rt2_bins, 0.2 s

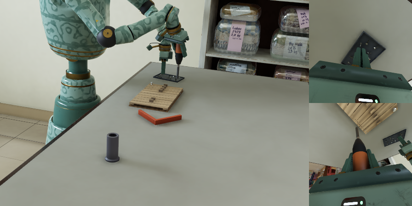R 547 -49 215, 23 40 -89, -87 50 0, 37. L 404 222 38, 0 0 -100, -19 98 0, 3. Base. Camera 902 -1881 643, -23 91 -34, 96 27 6

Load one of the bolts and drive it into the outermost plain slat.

0 128 128 128 128 128 128 255 127 128 124 128 128 128 245 128 128 128
